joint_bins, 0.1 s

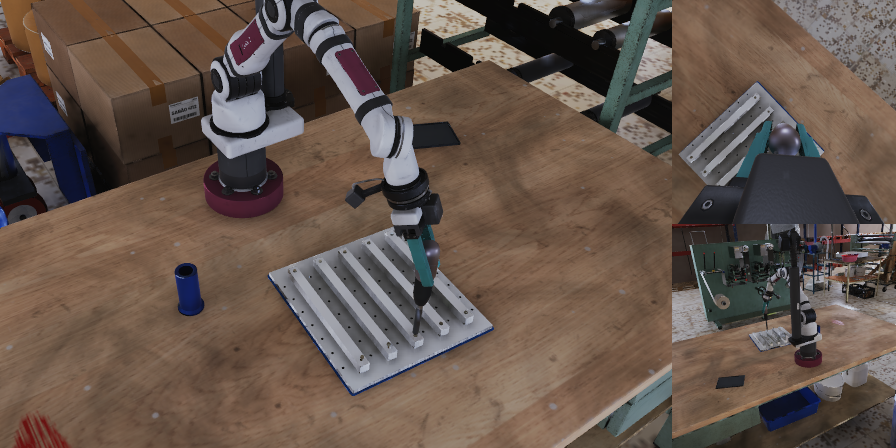R joints 1 38 77 0 59 -62, 540 43 189, 27 20 -94, 60 -80 0, 34. Camera 1101 -553 968, -61 45 -65, 57 82 3

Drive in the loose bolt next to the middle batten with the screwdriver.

132 126 126 127 134 123 0
